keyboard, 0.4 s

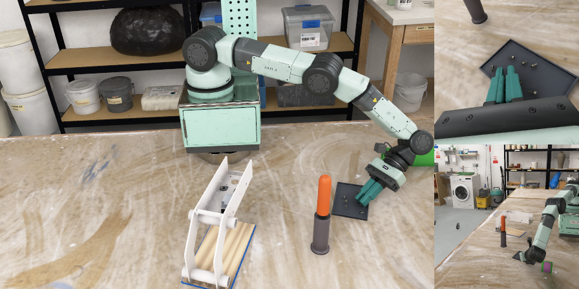R 352 798 914, -72 56 -40, -49 0 87, 7. Camera 1579, -4 54 84, 100 8 0

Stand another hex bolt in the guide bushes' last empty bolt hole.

> r7 x6
